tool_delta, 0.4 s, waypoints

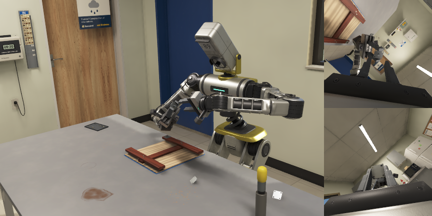R 33 439 1491, 21 -68 -70, -59 49 -64, 33. L 78 422 1442, -65 22 73, -50 -85 -18, 36. Base. Camera 1529, -1 29 96, 100 5 0

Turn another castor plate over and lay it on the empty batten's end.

R499500500500500500467 L498503508497498500500 B500500500
